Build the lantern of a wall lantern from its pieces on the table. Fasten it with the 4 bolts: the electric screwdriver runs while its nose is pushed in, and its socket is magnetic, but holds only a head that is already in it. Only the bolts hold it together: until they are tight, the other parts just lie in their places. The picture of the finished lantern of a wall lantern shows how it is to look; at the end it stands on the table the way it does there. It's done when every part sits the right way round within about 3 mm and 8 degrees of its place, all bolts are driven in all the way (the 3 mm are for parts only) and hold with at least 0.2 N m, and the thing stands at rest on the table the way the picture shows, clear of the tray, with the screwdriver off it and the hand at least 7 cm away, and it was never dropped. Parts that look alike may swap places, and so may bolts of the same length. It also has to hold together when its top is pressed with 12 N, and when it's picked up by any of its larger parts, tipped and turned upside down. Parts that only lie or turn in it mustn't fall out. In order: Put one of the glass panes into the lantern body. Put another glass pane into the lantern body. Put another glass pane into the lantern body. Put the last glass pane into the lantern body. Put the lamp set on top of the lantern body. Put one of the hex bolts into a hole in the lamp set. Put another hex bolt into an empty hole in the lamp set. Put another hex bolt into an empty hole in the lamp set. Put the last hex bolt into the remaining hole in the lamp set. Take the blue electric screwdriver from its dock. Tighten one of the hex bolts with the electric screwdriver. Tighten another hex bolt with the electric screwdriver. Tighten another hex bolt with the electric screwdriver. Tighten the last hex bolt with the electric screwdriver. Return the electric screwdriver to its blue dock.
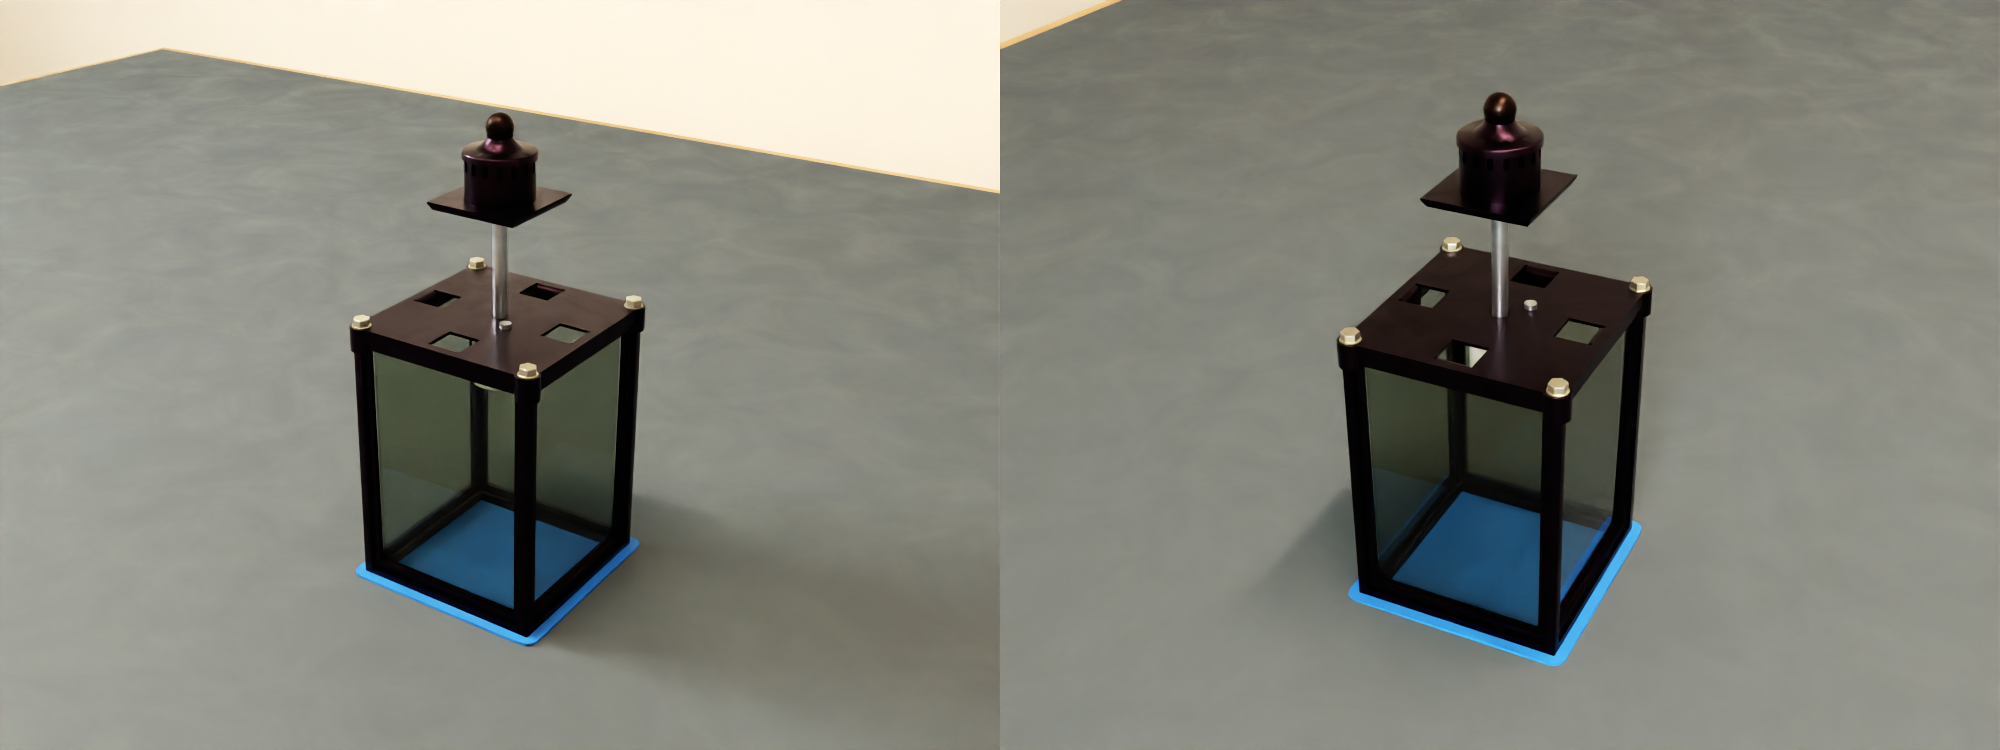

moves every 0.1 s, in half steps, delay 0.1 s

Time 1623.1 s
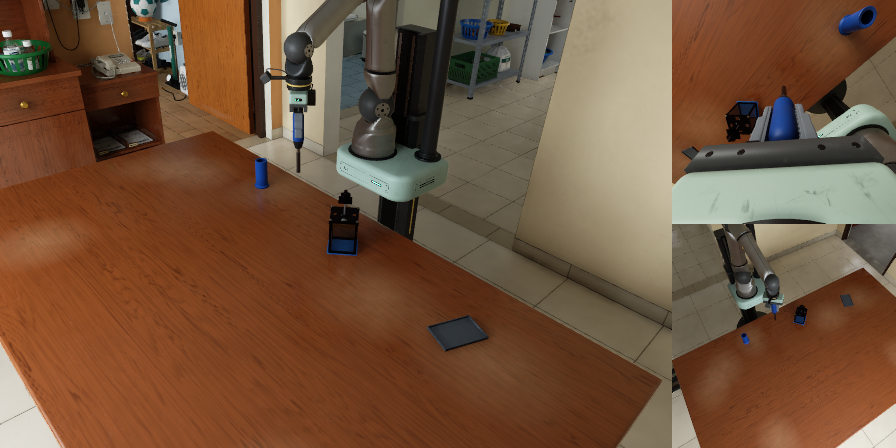C532 R481644607499600498497502600031e541550664

R443500586
R445502585
R445502585
R444500584
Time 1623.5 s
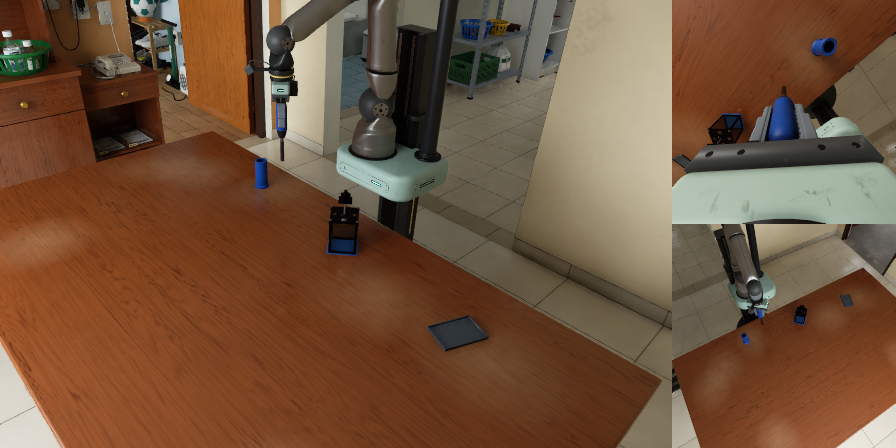C532 R468644627499600499497501600031e540550665

R442500580
R444500580
R453510570
R467524550
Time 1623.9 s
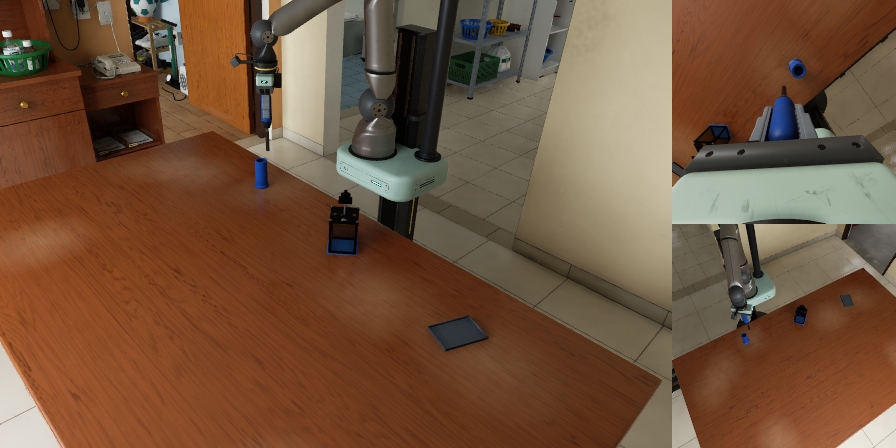C532 R457645642499600499497501600031e534550667

R482538529
R494548511
R498554502
R500562500
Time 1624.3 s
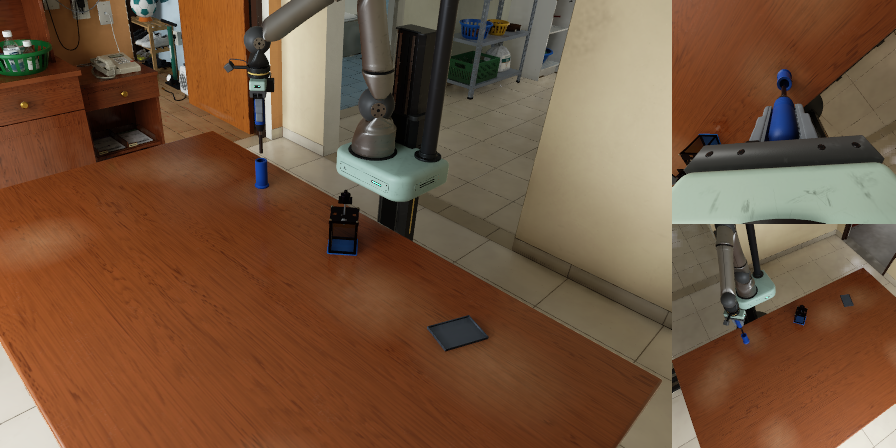C532 R454656648499600499497501600031e528551667

R500566500
R500568500
R502560500
R502548500
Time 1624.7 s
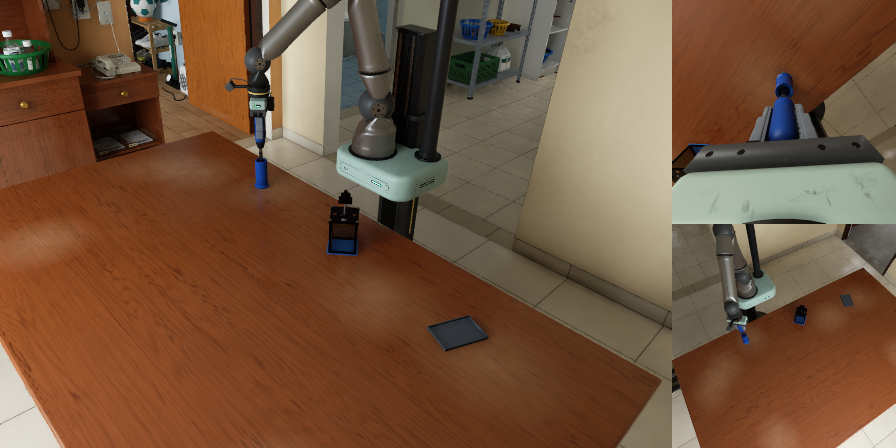C532 R454669648499600499497501600031e518553666

R500532500
hold
R502500498
hold
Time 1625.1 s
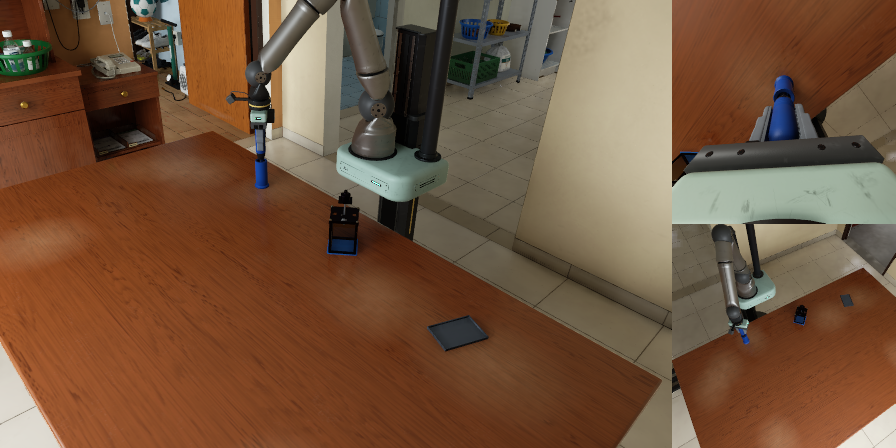C532 R454675648499600499497501600031e515554666

R500498500
hold
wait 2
R500500500
R500506500
